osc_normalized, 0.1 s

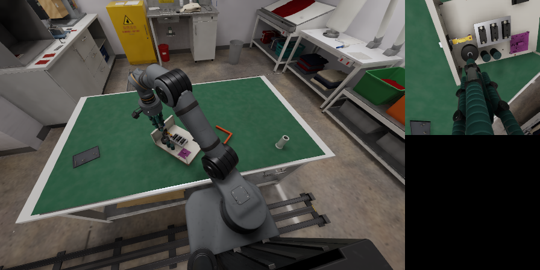R 567 282 167, 1 -2 -100, -27 -96 1, 31. Base. Camera 12 153 772, 58 -13 -80, -22 -98 0

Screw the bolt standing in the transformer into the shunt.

[0.002, 0.006, 0.020, 0.000, 0.000, 0.000, 0.98, 0.000, 0.000, 0.000]
